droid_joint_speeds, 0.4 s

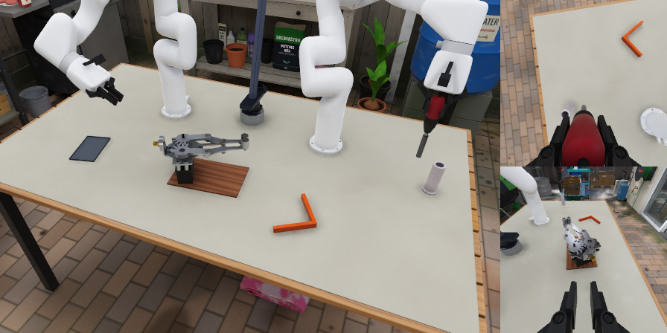R joints -10 -6 -19 130 46 91 -133, 418 -322 261, 0 85 -53, 100 0 0, 18. L joints -29 -39 -36 133 -4 73 111, 207 640 319, 34 -5 -94, -16 -99 -1, 37. Camera 1285 499 881, -72 -28 -64, -37 93 0

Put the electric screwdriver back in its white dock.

[0.00, 0.00, 0.00, 0.00, 0.00, 0.00, 0.00, 0.80, 0.08, 0.38, -0.38, -0.30, 0.11, -0.14, -0.08, 0.69]
